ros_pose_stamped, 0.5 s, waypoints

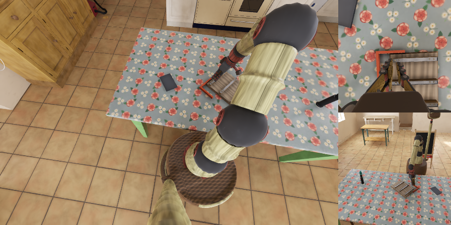R 504 -339 869, 18 10 -98, 40 -92 -2, 11. Base. Camera 33 168 1623, 38 -13 -91, -31 -95 0
pose: {position: {x: 0.5043, y: -0.3389, z: 0.8694}, orientation: {x: -0.974, y: -0.202, z: -0.097, w: 0.031}}
gripper: {position: 0.0110}
base: {forward: 0.0000, left: 0.0000, turn_left: 0.000}

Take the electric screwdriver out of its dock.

pose: {position: {x: 0.5043, y: -0.3389, z: 0.9014}, orientation: {x: -0.974, y: -0.203, z: -0.093, w: 0.032}}
base: {forward: 0.0003, left: 0.0004, turn_left: 0.000}
